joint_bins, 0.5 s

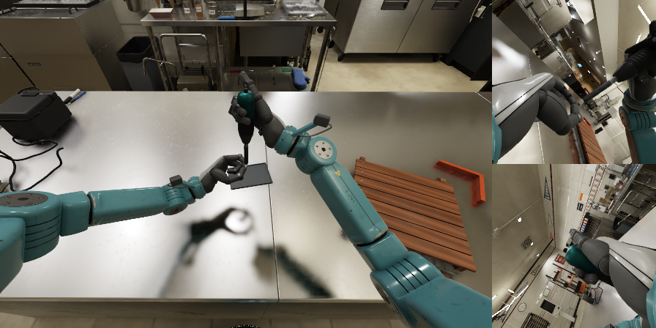R joints 36 10 -29 94 -67 33 -151, 512 47 359, -27 88 40, 96 30 0, 0, tips 66 96 78, 20 29 79, 5 25 65. L joints 65 28 -104 69 52 45 110, 521 -8 157, -20 -96 18, -98 20 0, 0, tips 18 -41 105, 19 -54 107, 7 -45 62. Torso joints 296. Base. Head 0 48. Camera 152 0 589, 67 0 -74, 0 -100 0

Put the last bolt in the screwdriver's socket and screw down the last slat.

127 127 128 128 128 128 127 0 128 128 128 128 128 128 128 128 128 128 128 128 129 128 128 128 0 128 128 128 128 128 128 128 128 128 128 128 128 128 128 128
